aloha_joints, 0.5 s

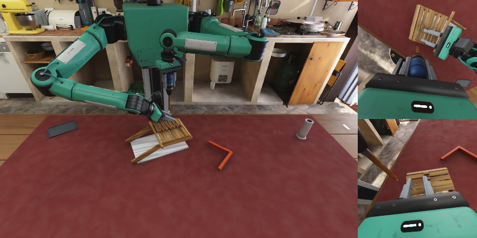R joints 62 43 -93 112 -77 35 -52, 437 -8 134, -15 79 -60, 98 18 -1, 30. L joints 86 20 -85 126 -91 95 123, 377 3 287, 0 -1 -100, 29 -96 1, 36. Torso joints 688. Base. Camera 1194 -164 700, -77 21 -60, 25 97 1
[1.500, 0.341, -1.480, 2.192, -1.591, 1.662, 2.145, 0.33, 1.087, 0.756, -1.619, 1.963, -1.341, 0.616, -0.913, 0.27, 0.688, 0.000, 0.000, 0.000]

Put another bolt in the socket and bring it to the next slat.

[1.465, 0.373, -1.515, 2.193, -1.645, 1.640, 2.112, 0.00, 1.130, 0.638, -1.681, 1.871, -1.496, 0.606, -0.742, 0.27, 0.688, 0.000, 0.000, 0.000]
